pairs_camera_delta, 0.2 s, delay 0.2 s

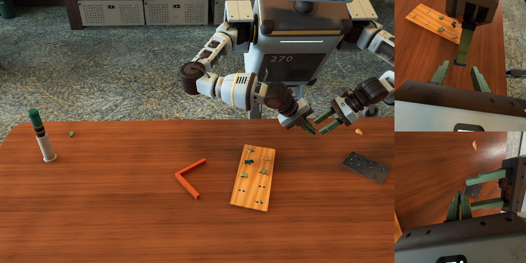R 414 -10 1239, 71 54 45, 70 -57 -43, 6. L 449 -20 1233, -70 57 43, -1 -61 79, 52. Base. Camera 893, 0 -78 -63

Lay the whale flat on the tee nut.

R: position x=+0 y=+0 z=+0 rotation rx=-0.1 ry=-0.1 rz=+0.0 grip=-6 | L: position x=-2 y=+1 z=+1 grip=-10
